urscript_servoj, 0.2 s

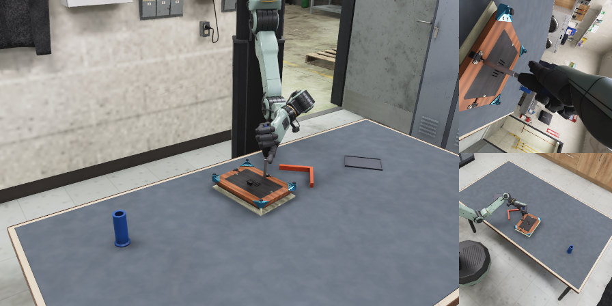R joints -10 27 93 -58 -77 -30, 723 -115 179, -1 -93 -36, 100 1 -8, 0, tips 81 114 94, 28 40 87, 7 37 71, -16 37 60. Torso joints 537. Base. Camera 2132 -265 836, -90 5 -44, 5 100 1
servoj([-0.1693, 0.4768, 1.6291, -1.0075, -1.3480, -0.5253])
rq_move(255)
set_thumb([0.081, 0.114, 0.094])
set_index([0.028, 0.040, 0.087])
set_middle([0.007, 0.037, 0.071])
set_ring([-0.016, 0.037, 0.060])
set_torso([0.537])
set_base([0.000, 0.000, 0.0000])

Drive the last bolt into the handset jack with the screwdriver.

servoj([-0.1734, 0.4803, 1.6354, -1.0134, -1.3564, -0.5390])
set_thumb([0.079, 0.115, 0.096])
set_index([0.028, 0.041, 0.080])
set_middle([0.007, 0.041, 0.069])
set_ring([-0.016, 0.039, 0.058])
set_base([0.000, 0.000, -0.0001])
